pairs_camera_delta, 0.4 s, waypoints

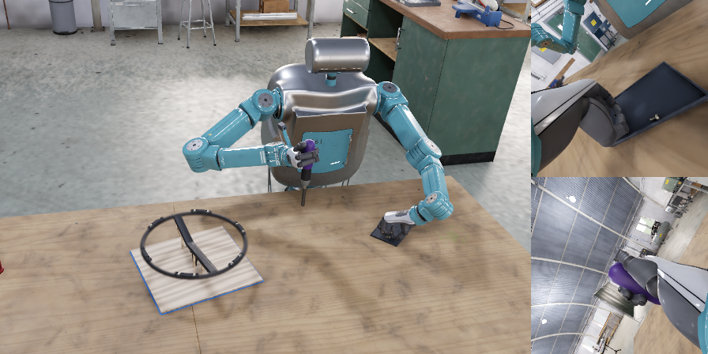R 173 -73 1550, 90 -18 -40, -29 45 -84, 0, tips 67 95 78, 21 30 76, 5 28 63. L 406 203 1808, -16 82 55, 90 35 -27, 0, tips 18 -40 106, 19 -53 106, 6 -45 63. Base. Camera 1093, 5 -85 -52

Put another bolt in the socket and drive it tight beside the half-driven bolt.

R: position x=+0 y=+0 z=+0 rotation rx=-0.2 ry=-0.3 rz=+0.4 thumb thumb_x=-3 thumb_y=+0 thumb_z=+2 index index_x=+1 index_y=+0 index_z=-10 middle middle_x=+1 middle_y=+5 middle_z=-6 | L: position x=+0 y=+2 z=+2 rotation rx=+0.1 ry=-0.5 rz=-0.4 grip=+1 thumb thumb_x=+0 thumb_y=-4 thumb_z=-2 index index_x=+0 index_y=+1 index_z=+0 middle middle_x=+0 middle_y=+1 middle_z=+0 | base forward=+0 left=+0 turn_left=+0.0
